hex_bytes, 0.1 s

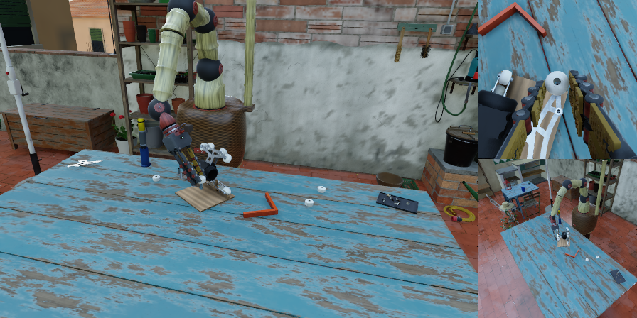R -139 526 1020, 51 82 -28, -48 0 -88, 33. Base. Camera 664, 1 41 91, 100 -2 0

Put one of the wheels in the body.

7F07FF816800800800C84800800800
